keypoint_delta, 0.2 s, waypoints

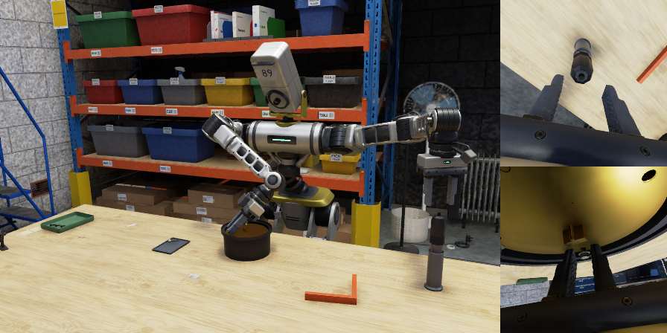R -74 514 1325, -69 71 -12, 18 1 -98, 19. L 482 352 1070, 0 100 0, -100 0 -9, 50. Base. Camera 602, -1 23 97, 100 3 0

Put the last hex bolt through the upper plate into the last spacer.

R499495500 L500500500
